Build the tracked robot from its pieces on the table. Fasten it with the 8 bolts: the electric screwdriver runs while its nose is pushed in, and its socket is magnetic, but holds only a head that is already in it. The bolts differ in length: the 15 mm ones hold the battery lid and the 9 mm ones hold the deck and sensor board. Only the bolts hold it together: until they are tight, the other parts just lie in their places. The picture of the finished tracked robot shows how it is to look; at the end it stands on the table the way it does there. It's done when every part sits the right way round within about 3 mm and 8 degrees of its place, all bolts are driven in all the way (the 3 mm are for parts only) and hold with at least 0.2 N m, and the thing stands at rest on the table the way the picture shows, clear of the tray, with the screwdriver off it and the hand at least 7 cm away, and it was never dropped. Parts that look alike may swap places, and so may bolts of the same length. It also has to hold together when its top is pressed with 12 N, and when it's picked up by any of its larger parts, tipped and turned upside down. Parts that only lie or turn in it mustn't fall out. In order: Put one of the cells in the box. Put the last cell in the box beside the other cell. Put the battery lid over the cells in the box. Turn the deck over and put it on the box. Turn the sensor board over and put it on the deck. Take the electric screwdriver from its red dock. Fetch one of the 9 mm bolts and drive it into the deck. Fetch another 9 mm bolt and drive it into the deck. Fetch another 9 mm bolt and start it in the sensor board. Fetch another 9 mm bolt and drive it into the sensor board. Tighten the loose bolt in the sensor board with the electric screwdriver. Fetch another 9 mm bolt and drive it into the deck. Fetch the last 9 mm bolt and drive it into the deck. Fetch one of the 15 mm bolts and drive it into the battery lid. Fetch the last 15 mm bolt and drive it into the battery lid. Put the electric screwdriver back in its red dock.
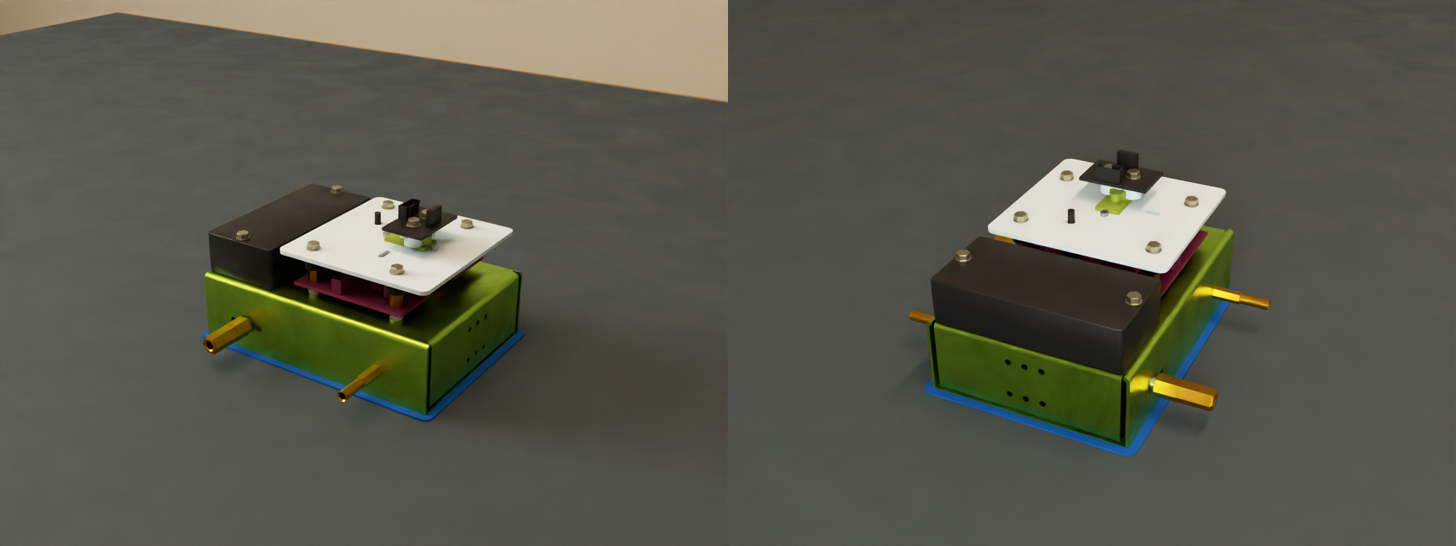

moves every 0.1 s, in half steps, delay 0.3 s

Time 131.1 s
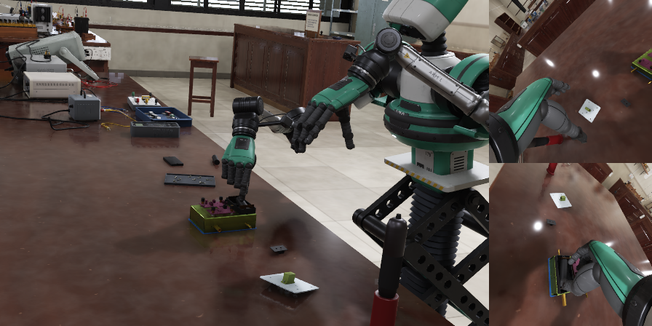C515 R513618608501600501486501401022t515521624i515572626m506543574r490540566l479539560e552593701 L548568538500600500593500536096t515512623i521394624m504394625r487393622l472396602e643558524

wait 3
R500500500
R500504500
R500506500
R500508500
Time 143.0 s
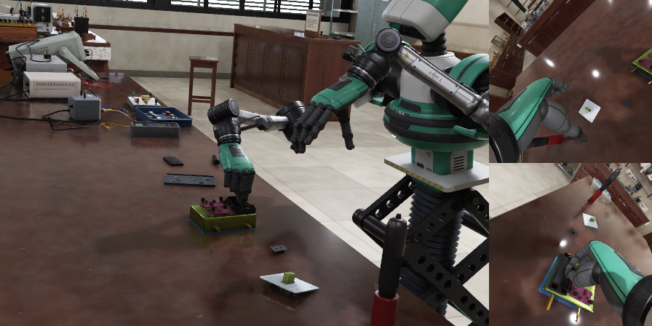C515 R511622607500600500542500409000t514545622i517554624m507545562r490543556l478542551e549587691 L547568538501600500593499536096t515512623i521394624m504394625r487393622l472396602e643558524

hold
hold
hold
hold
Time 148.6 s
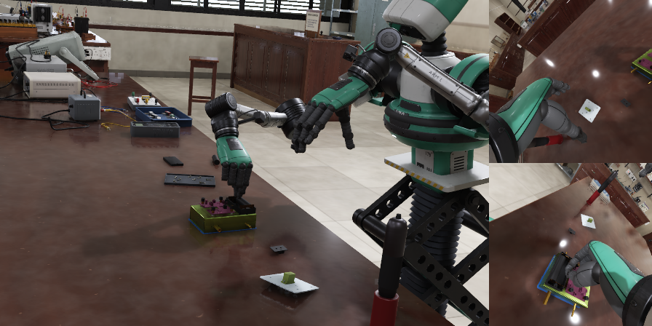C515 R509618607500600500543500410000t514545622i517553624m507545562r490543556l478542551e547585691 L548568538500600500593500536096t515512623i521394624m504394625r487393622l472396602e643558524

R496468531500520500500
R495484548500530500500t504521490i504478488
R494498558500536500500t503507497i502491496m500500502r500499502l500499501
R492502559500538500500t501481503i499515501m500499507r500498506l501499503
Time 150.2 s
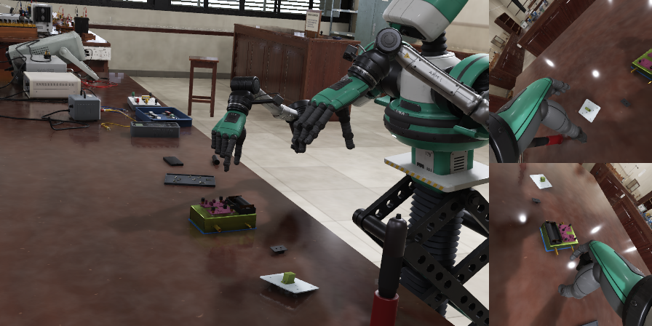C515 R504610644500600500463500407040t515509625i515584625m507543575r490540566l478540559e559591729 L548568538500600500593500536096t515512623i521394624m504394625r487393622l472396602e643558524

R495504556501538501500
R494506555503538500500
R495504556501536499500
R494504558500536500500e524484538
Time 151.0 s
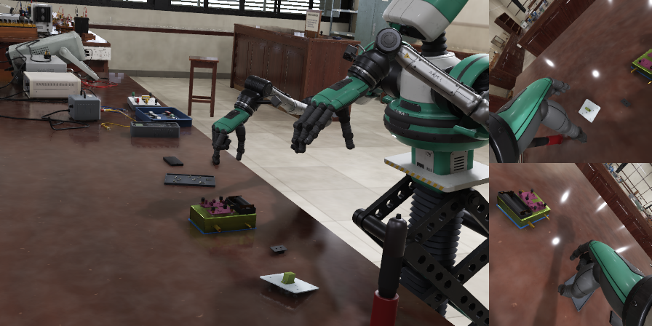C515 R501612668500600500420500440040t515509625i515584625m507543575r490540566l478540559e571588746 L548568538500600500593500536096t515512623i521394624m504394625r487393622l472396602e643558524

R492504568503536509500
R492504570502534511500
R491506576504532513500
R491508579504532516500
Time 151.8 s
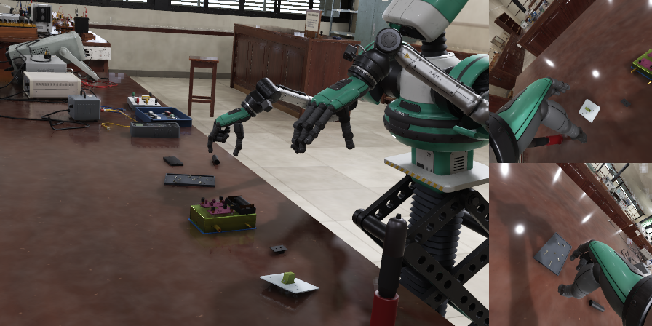C515 R497614697488599503401489487040t515509625i515584625m507543575r490540566l478540559e587584759 L548568538500600500593500536096t515512623i521394624m504394625r487393622l472396602e643558524

R493506580505532517500
R493508580505532517500
R490508580504534516500
R487508580502534517500e522518488
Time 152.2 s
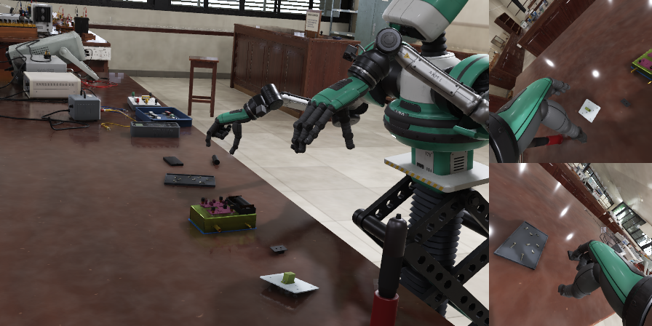C515 R494616716476597510404475513040t515509625i515584625m507543575r490540566l478540559e599590758 L548568538500600500593500536096t515512623i521394624m504394625r487393622l472396602e643558524

R487508577504532519500
R489510576505532517500
R490510575504532516500
R490508572504530516500e505516485
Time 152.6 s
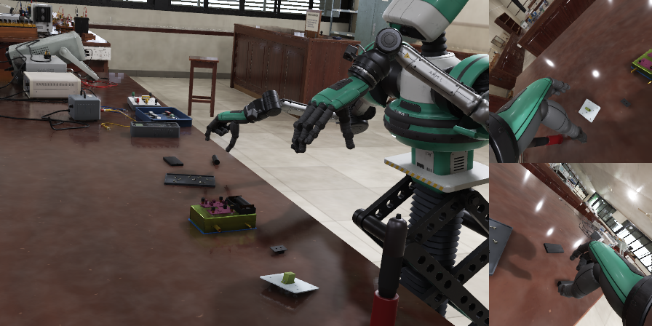C515 R491617734468593519414463535040t515509625i515584625m507543575r490540566l478540559e604594756 L548568538500600500593500536096t515512623i521394624m504394625r487393622l472396602e643558524

R494506558504524513500
R498504540503518509500
R501502518
hold
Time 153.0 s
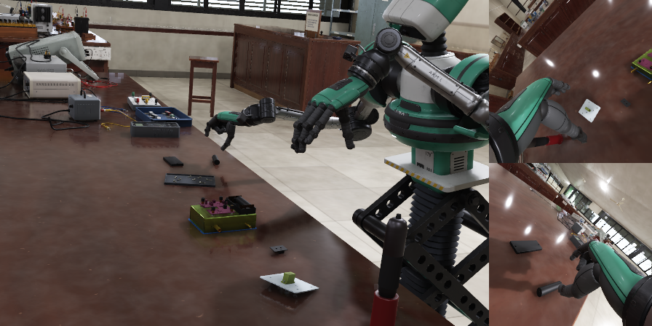C515 R489618748463589528427454550040t515509625i515584625m507543575r490540566l478540559e606597753 L548568538500600500593500536096t515512623i521394624m504394625r487393622l472396602e643558524

R500500500
hold
hold
hold
hold
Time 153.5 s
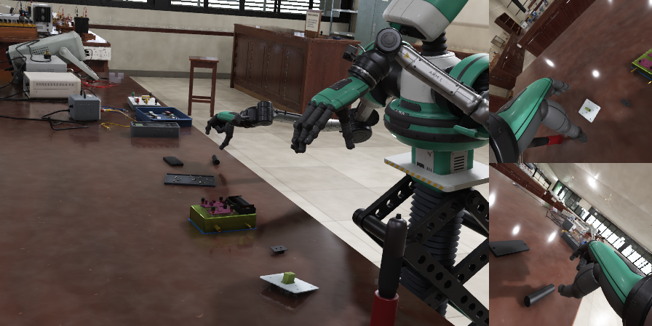C515 R489619754462587532433451555040t515509625i515584625m507543575r490540566l478540559e606599752 L548568538500600500593500536096t515512623i521394624m504394625r487393622l472396602e643558524

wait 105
R500498500
R500486500
R499470499
R500446497
R501422499e484482515
R501406499
R501400499
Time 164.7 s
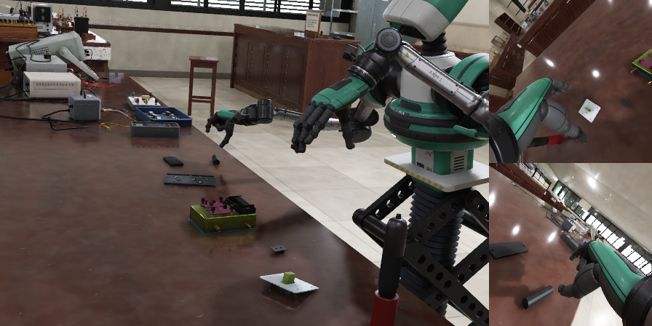C515 R489616753462587532433451555040t515509625i515584625m507543575r490540566l478540559e605598752 L548568538500600500593500536096t515512623i521394624m504394625r487393622l472396602e643558524

R501398501e467476517
R501398501
R501404501
R501410501e463468513
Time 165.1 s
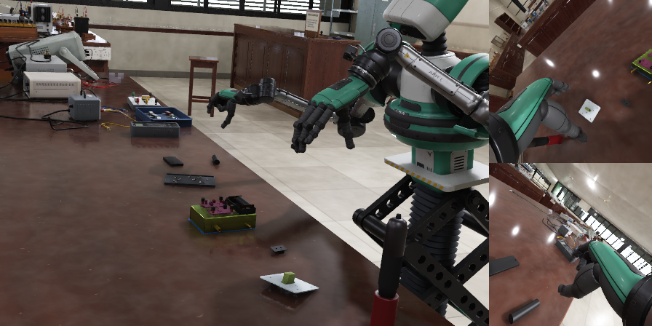C515 R489598753462587531433451555040t515509625i515584625m507543575r490540566l478540559e601595755 L548568538500600500593500536096t515512623i521394624m504394625r487393622l472396602e643558524

R501428499
R500448497
R500470500
hold
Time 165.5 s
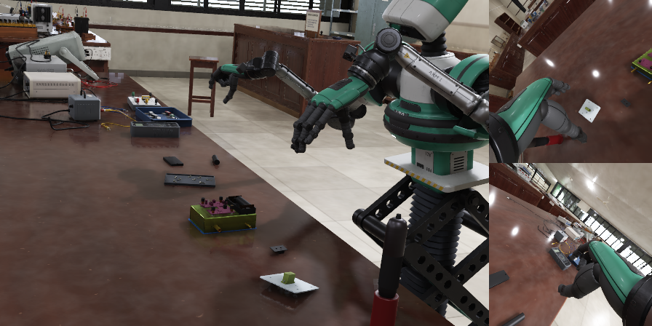C515 R489575753462587532433450555040t515509625i515584625m507543575r490540566l478540559e591587759 L548568538500600500593500536096t515512623i521394624m504394625r487393622l472396602e643558524

hold
hold
hold
B500497500
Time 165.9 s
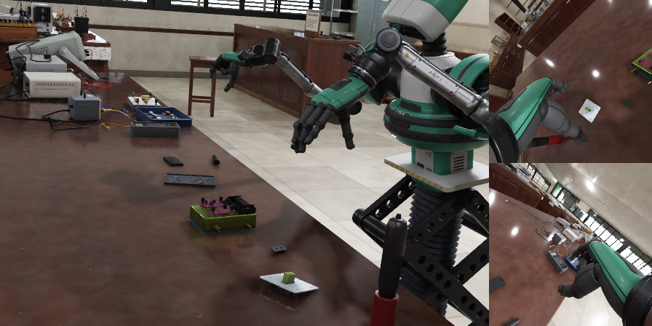C515 R490570753462587532433451555040t515509625i515584625m507543575r490540566l478540559e589585759 L548568538500600500593500536096t515512623i521394624m504394625r487393622l472396602e643558524

B500487500
B500475500
B500469500
B500473500
B500485500
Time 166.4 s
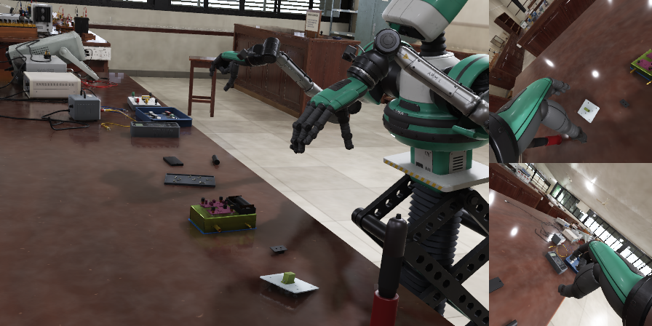C515 R488569757462587532433450555040t515509625i515584625m507543575r490540566l478540559e587585764 L546568542500600501593500536096t515512623i521394624m504394625r487393622l472396602e641558529

R503492489501500501500
R506488483
hold
hold
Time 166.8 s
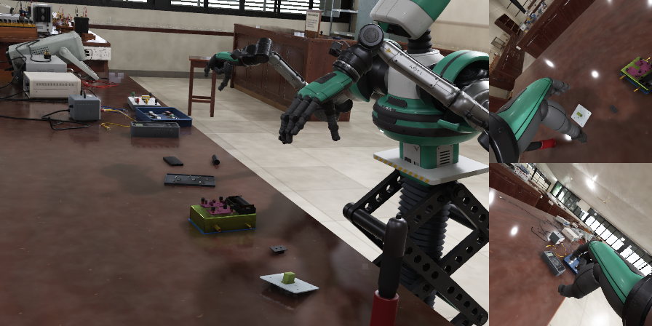C515 R484572767462587531432451555040t515509625i515584625m507543575r490540566l478540559e585585771 L542567552501600499593500536096t515512623i521394624m504394625r487393622l472396602e638558536

hold
hold
hold
hold
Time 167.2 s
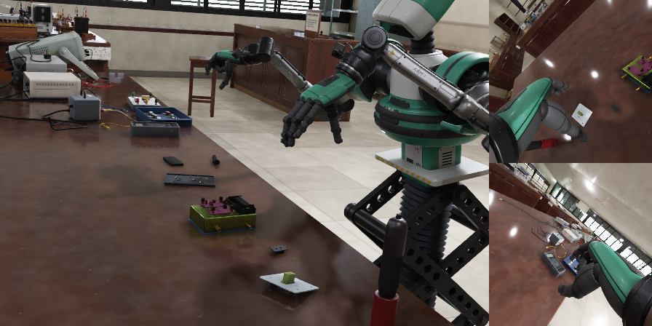C515 R485570765462587532433450555040t515509625i515584625m507543575r490540566l478540559e585586770 L543568550500600500593500536096t515512623i521394624m504394625r487393622l472396602e638558535

hold
hold
hold
hold
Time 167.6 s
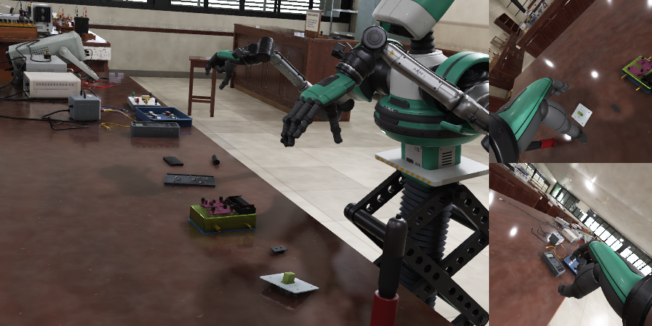C515 R485570764462587532433450555040t515509625i515584625m507543575r490540566l478540559e585586771 L543568550500600500593500536096t515512623i521394624m504394625r487393622l472396602e638558536

hold
hold
hold
hold
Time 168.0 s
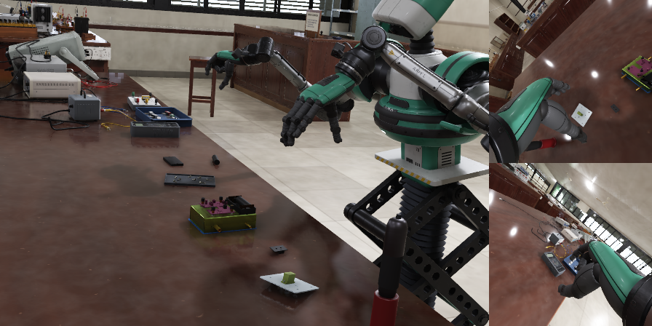C515 R485570765462587532433450555040t515509625i515584625m507543575r490540566l478540559e585586771 L543568550500600500593500536096t515512623i521394624m504394625r487393622l472396602e638558536

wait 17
R500500500t500502500i500497500
R502508496497510500500t500507500i500492500
R500516492494520503500t500511500i500489500
R500524489491528503500t500510500i500495500
R502530487490532501500t500503500i500496500
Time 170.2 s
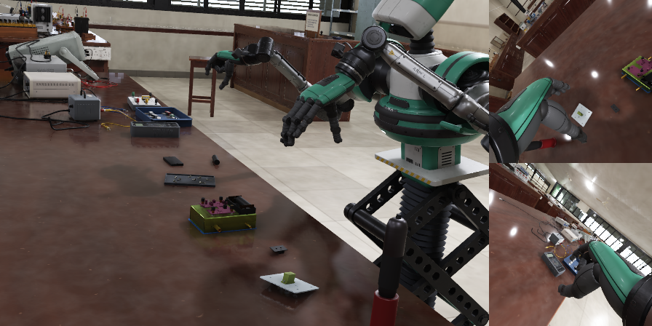C515 R485571765462587532433450556038t515510625i515583625m507543575r490540566l478540559e584585771 L543568550500600500593500536096t515512623i521394624m504394625r487393622l472396602e638558536

R502530487490534501500t500502500i500498500
R502530487491534503500i500496500m500500499
R503528489491534503500t501511498i501488498m500500498r500500498l501500499
R502528490491534503500t501521495i502479495m500500497r500500497l501500497
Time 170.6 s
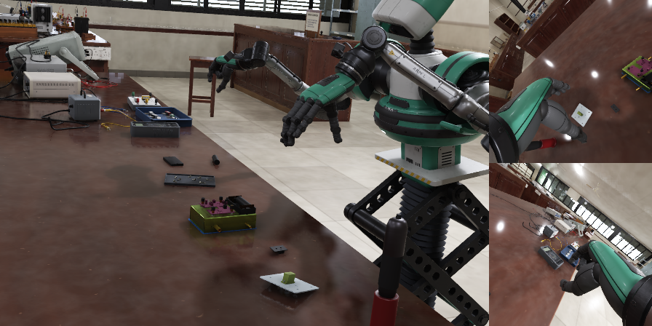C515 R486576762467588534447453571025t515519625i515574625m507543575r490540566l478540559e578584769 L543568550500600500593500536096t515512623i521394624m504394625r487393622l472396602e638558536

R500526492491530503500t500499500i500503500m500500501r500500501l500499501e464560432
R502524490491528503500i499510502r500500502l500500502e469598393
R502526487492526500500l500500502e472586384
R502526487493530501500e473560389
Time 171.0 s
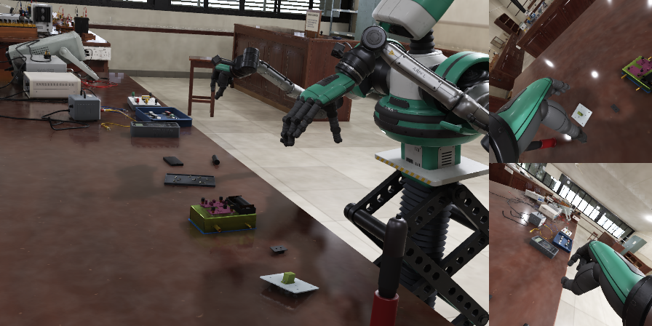C515 R486582760474590536468457585003t516533622i517558622m507543572r490540564l479540557e571588762 L543568550500600500593500536096t515512623i521394624m504394625r487393622l472396602e638558536

R502528487491532503500t500499500e474546390
R502532487491534503500e476532397
R502532487491534503500e478518409
R503530489491536503500e479508416
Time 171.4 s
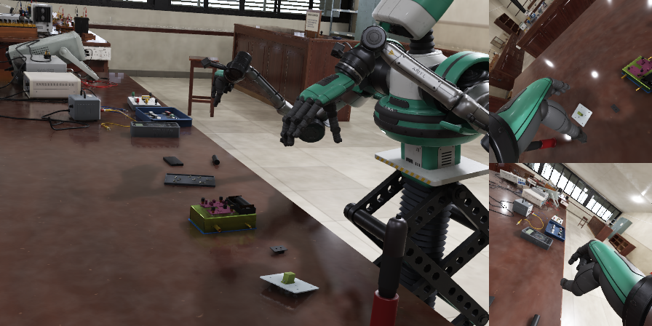C515 R487588758480592534488463592022t515521624i515572625m507543574r490540566l479539559e565603738 L543568550500600500593500536096t515512623i521394624m504394625r487393622l472396602e638558536

R503530489491536503500e479500421
R503532489490534501500e479494427
R502532487490534501500e480488431
R502530487491534503500e480484437
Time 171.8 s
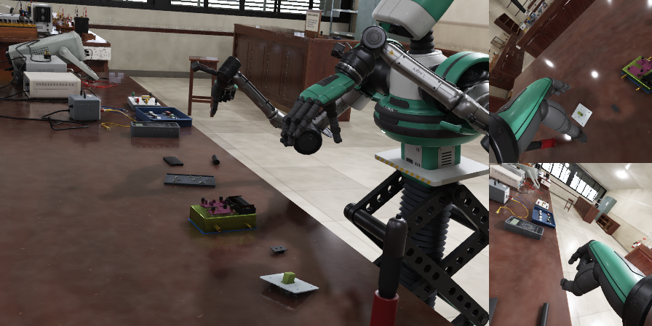C515 R487594755486594531512470595022t515521624i515572625m507543574r490540566l479539559e560605720 L543568550500600500593500536096t515512623i521394624m504394625r487393622l472396602e638558536

R503530489491534503500e480480443
R505530490491534503500e479476448
R503530489491534503500e478470452
R503530489490534501500e478468455
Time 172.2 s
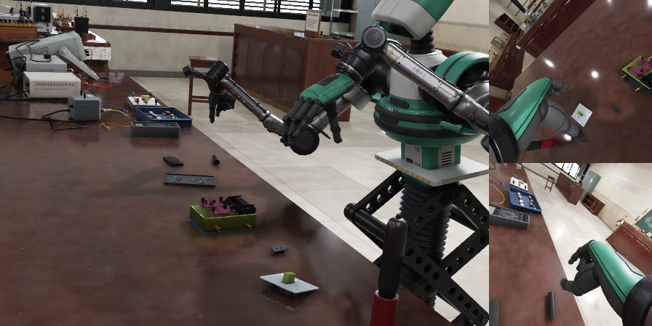C515 R488600752492596528533477591022t515521624i515572625m507543574r490540566l479539559e557603709 L543568550500600500593500536096t515512623i521394624m504394625r487393622l472396602e638558536

R505530490489536502500e476466462
R503528489490536504500e477464467
R505528487491534503500e477460469
R505528487490534501500e477460475
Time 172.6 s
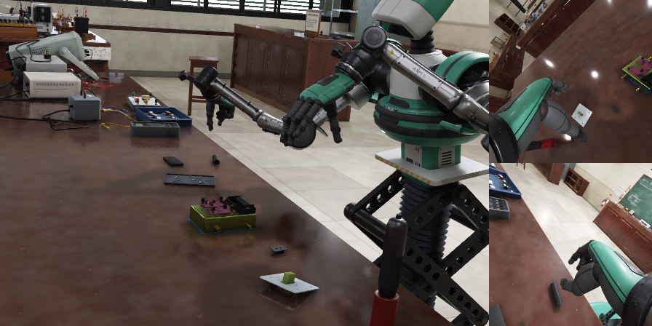C515 R489608750497598521559484580022t515521624i515572625m507543574r490540566l479539559e551595697 L543568550500600500593500536096t515512623i521394624m504394625r487393622l472396602e638558536

R505530490490534501500e477460484
R505530490491534503500e478462491
R503530492490534504500e479462495
R503530492490534504500e479462501
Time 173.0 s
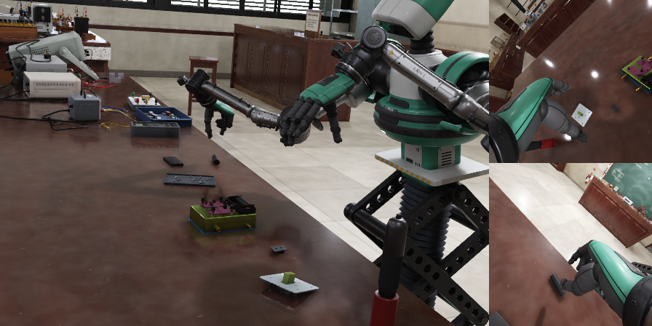C515 R490613747500599516575490565022t515521624i515572625m507543574r490540566l479539559e548589692 L543568550500600500593500536096t515512623i521394624m504394625r487393622l472396602e638558536

R505530490490534504500e479464506
R503528489489534502500e481468512
R503528489490534501500e481472515
R503526489491528503500
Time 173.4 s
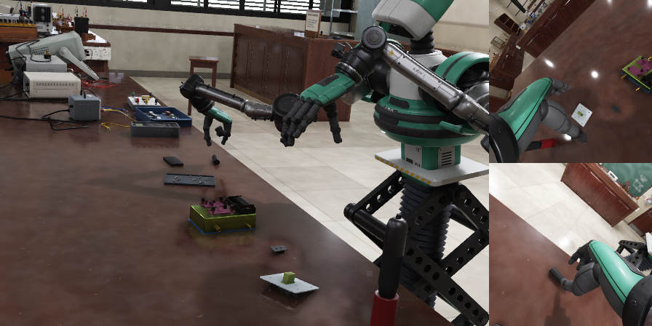C515 R491620745501600509589496544022t515521624i515572625m507543574r490540566l479539559e543581691 L543568550500600500593500536096t515512623i521394624m504394625r487393622l472396602e638558536

R503518492494522503500
R502510496496512501500e495490507
hold
hold
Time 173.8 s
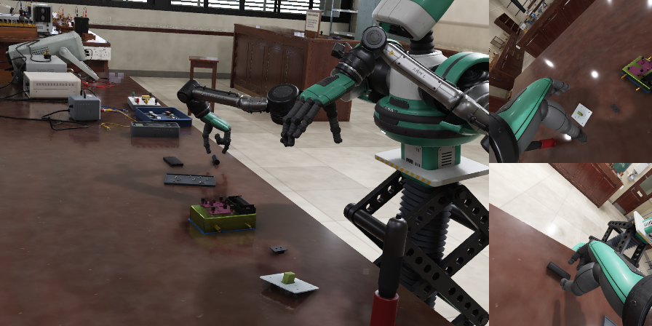C515 R491627742500600501598500520022t515521624i515572625m507543574r490540566l479539559e539575694 L543568550500600500593500536096t515512623i521394624m504394625r487393622l472396602e638558536

R501498501
hold
hold
hold
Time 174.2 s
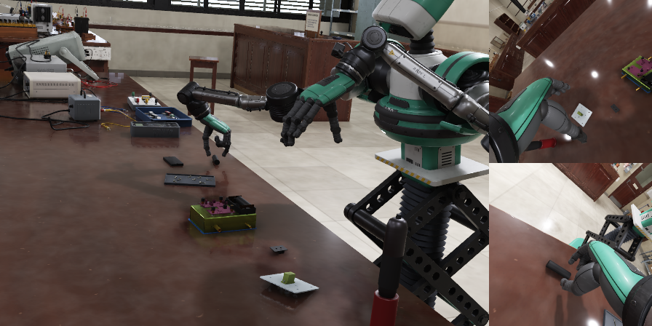C515 R491628741500600500599500517022t515521624i515572625m507543574r490540566l479539559e539574694 L543568550500600500593500536096t515512623i521394624m504394625r487393622l472396602e638558536

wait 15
R500502500
R501506501
R500508503500502500500e497492503
R500508503
R501508501e497490500
R503512500
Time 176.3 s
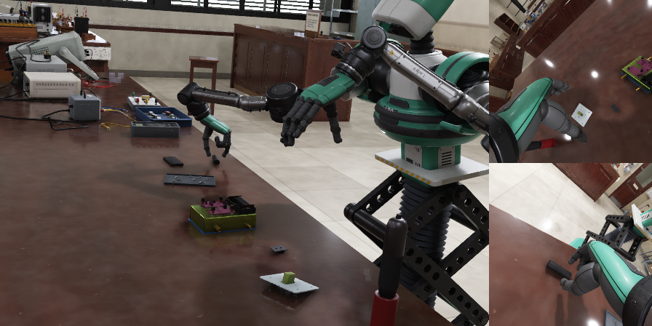C515 R492629742500600500599500516022t515521624i515572625m507543574r490540566l479539559e539574694 L543568550500600500593500536096t515512623i521394624m504394625r487393622l472396602e638558536

R500510497
R500510500e496494501
R499508501
R500508500
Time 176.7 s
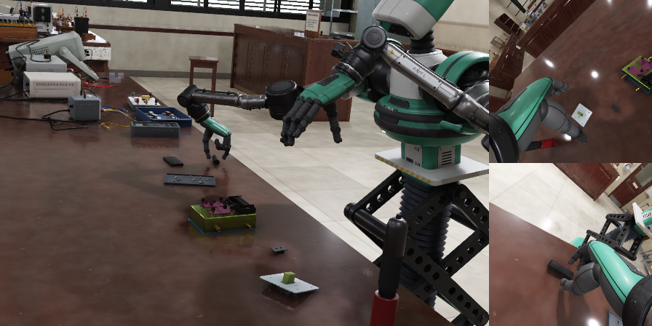C515 R492631742500600500599500516022t515521624i515572625m507543574r490540566l479539559e538573694 L543568550500600500593500536096t515512623i521394624m504394625r487393622l472396602e638558536

R503510500
R501510501
R500508500
R500500500
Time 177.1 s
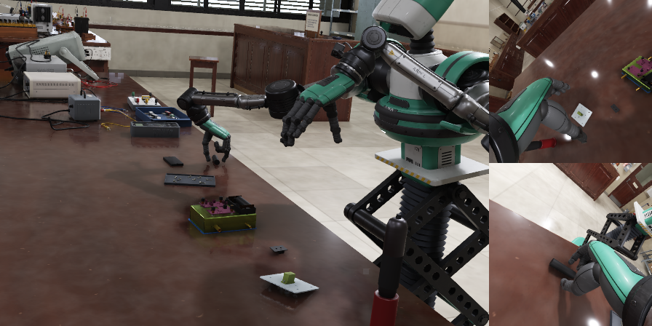C515 R492633742500600500599500516022t515521624i515572625m507543574r490540566l479539559e538573695 L543568550500600500593500536096t515512623i521394624m504394625r487393622l472396602e638558536

hold
hold
hold
hold
hold
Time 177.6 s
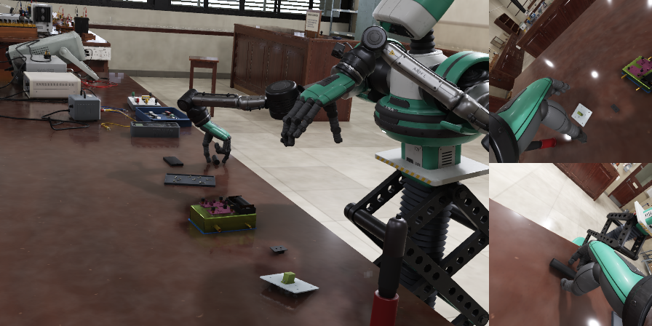C515 R492633742500600500599500516022t515521624i515572625m507543574r490540566l479539559e538573695 L543568550500600500593500536096t515512623i521394624m504394625r487393622l472396602e638558536

hold
Rt500505500i500496500
hold
Ri500495500
Rt500504500i500495500
Ri500495500
Rt500503500i500494500
Rt499503500i500493499
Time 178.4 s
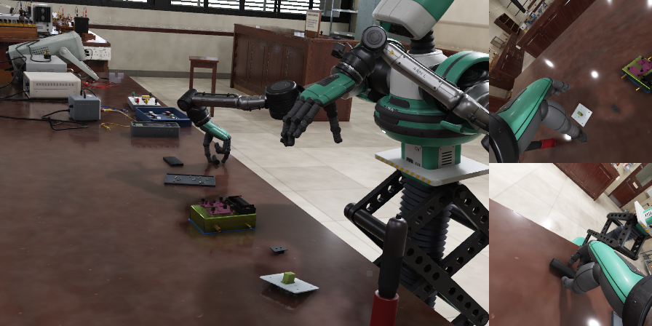C515 R492633742500600500599500516016t515526624i515570626m507543574r490540566l479539559e538573695 L543568550500600500593500536096t515512623i521394624m504394625r487393622l472396602e638558536

Rt500504500i501493499
Ri501493499
Rt500503500
Rt500499500i500499500
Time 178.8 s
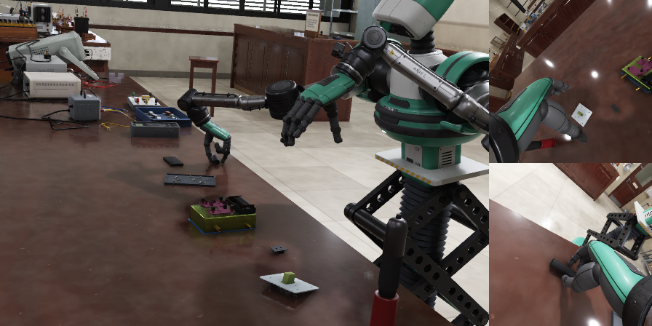C515 R492633742500600500599500516009t515530624i515564626m507543574r490540566l479539559e538573695 L543568550500600500593500536096t515512623i521394624m504394625r487393622l472396602e638558536

Rt501507498i501493498m500500499r500500499l500500499
Rt501514495i502487495m500500497r500500497l500500497
Rt502518494i503482493l501500497
Rm500500497r500500497
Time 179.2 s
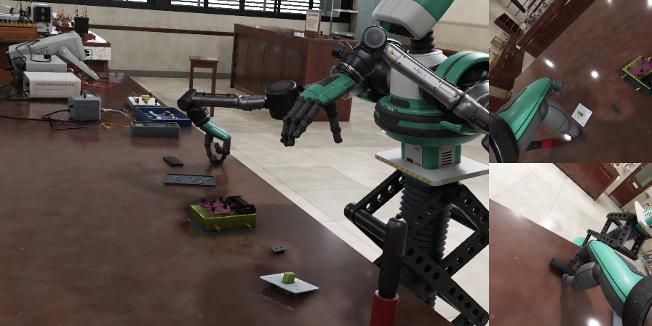C515 R492633742500600500599500516007t515531625i515562626m507543574r490540566l479539559e538573695 L543568550500600500593500536096t515512623i521394624m504394625r487393622l472396602e638558536

Rm500500497r500500497l501501498
Rm500500497r500500497l500500498
Rm500500497r500500497l500500498
Rm500500497r500500497l500500498
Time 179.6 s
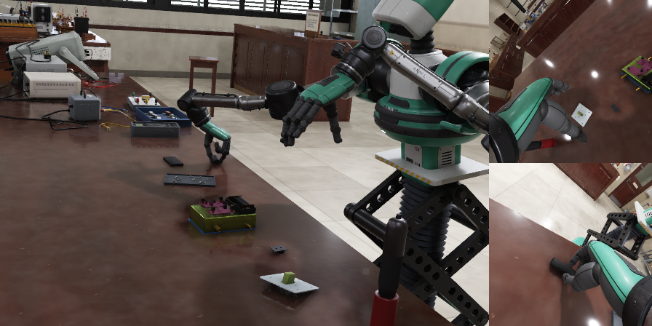C515 R492634742500600500599500516004t515533624i516561625m507543571r490540562l479540556e538573695 L543568550500600500593500536096t515512623i521394624m504394625r487393622l472396602e638558536

Rm500500497l500501498
Rm500500497r500501497l500501498
Rm500500497l500501498
hold
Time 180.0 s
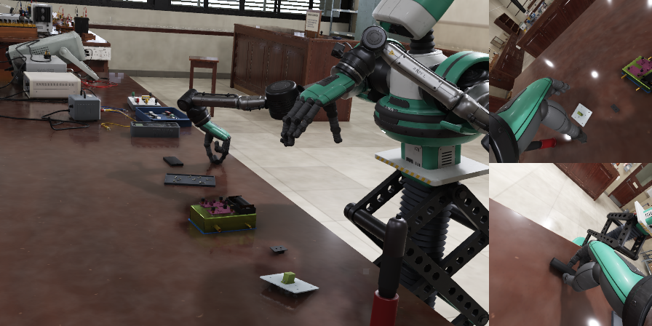C515 R492634742500600500599500516004t515533624i516561625m507544567r490540559l479540554e538573695 L543568550500600500593500536096t515512623i521394624m504394625r487393622l472396602e638558536

Rm500501498r499501499l500501499
hold
Rr500502499
hold
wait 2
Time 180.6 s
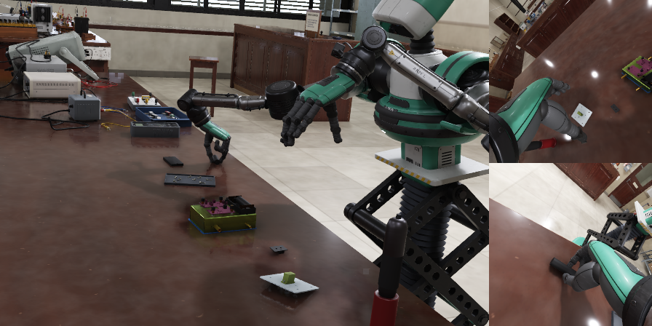C515 R492634742500600500599500516005t515533624i516561625m507545563r490542556l478542551e538573695 L543568550500600500593500536096t515512623i521394624m504394625r487393622l472396602e638558536

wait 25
Re503512506
Re505520509
R501496501
R499484501
R499474499
R500468497
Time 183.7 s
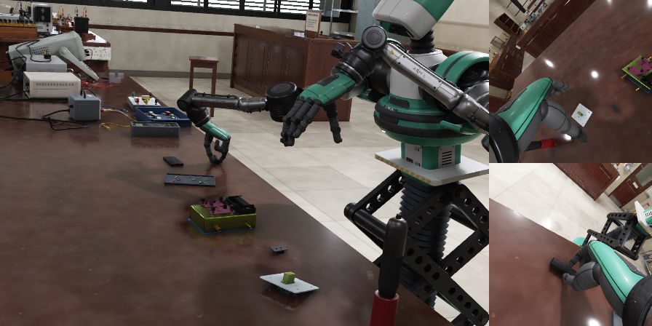C515 R492634742500600500599500516005t515533624i516561625m507545563r490543556l478542551e539575696 L543568550500600500593500536096t515512623i521394624m504394625r487393622l472396602e638558536

R497468491501496504500
R492466477500492511500e513506464
R489466461501486518500
R488466451502482523500e532522440
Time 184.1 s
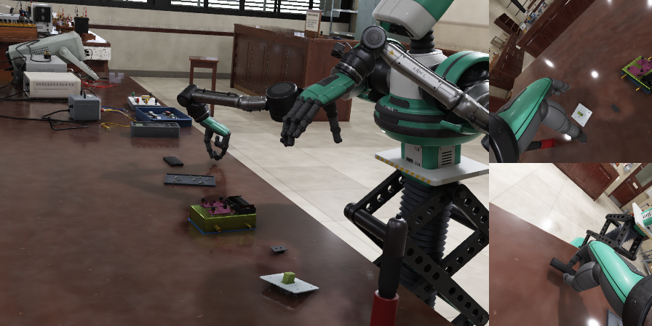C515 R491628742499600500599501516005t515533624i516561625m507545563r490543556l478542551e539574693 L543568550500600500593500536096t515512623i521394624m504394625r487393622l472396602e638558536

R485466446503478527500e539530445
R484468444503476530500e544536454
R485470446502476528500e544538462
R486472450503476527500e542540472
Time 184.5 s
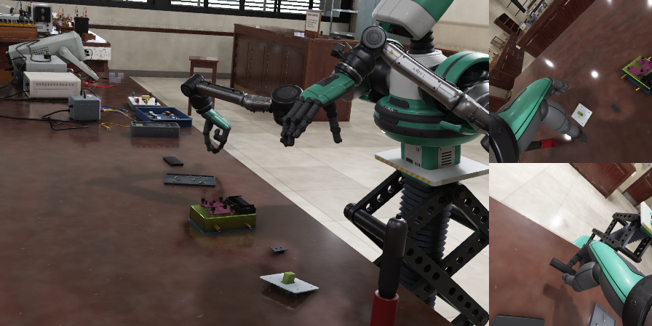C515 R488621733485599500595515527005t515533624i516561625m507545563r490543556l478542551e545578682 L543568550501600500593500536096t515512623i521394624m504394625r487393622l472396602e638558536

R486476450503474527500e542540480
R486476450505474526500e542536483
R489480450506472524500e542536486
R495482453505472523500e543538490
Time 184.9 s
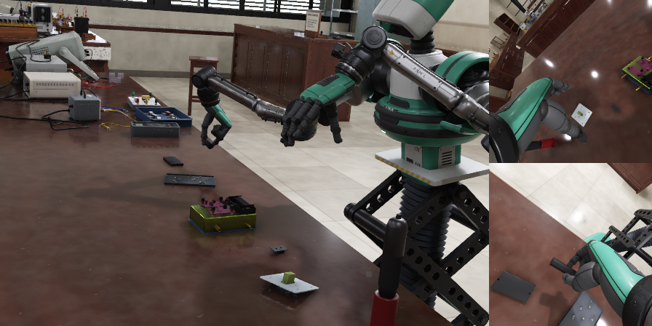C515 R484614722464593498583533544005t515533624i516561625m507545563r490543556l478542551e554586675 L543568550501600500593499536096t515512623i521394624m504394625r487393622l472396602e638558536

R498482453505472523500e544538495
R499484455506472521500e544538500
R500488456508470520500e544540506
R502490458508470520500e542540513
